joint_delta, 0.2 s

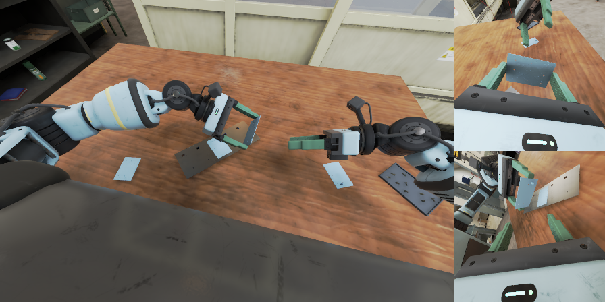R joints 94 59 -74 113 -46 43 -22, 463 -107 912, -1 93 -37, 71 -26 -66, 72. L joints 94 44 -73 107 -64 39 -71, 486 18 900, 0 -92 -40, -94 14 -32, 89. Torso joints 356. Base. Camera 198 15 1242, 51 12 -85, 22 -97 0

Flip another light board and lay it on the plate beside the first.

R615521419530370558647500 L604486419481414566752497
